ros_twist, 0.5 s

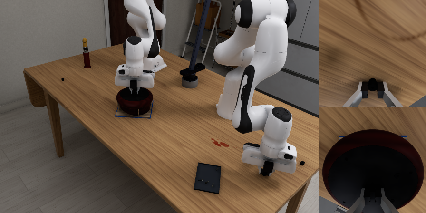R 430 4 104, 1 -1 -100, -70 71 -1, 7. L 329 735 19, 0 1 -100, -50 87 0, 15. Camera 1236 1090 859, -57 -63 -53, -75 66 3

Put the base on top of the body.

right_twist: {linear: {x: 0.006, y: -0.009, z: -0.005}, angular: {x: 0.00, y: 0.00, z: 0.00}}
right_gripper: {position: 0.000}
left_twist: {linear: {x: 0.000, y: 0.000, z: 0.000}, angular: {x: 0.00, y: 0.00, z: 0.00}}
left_gripper: {position: 0.010}
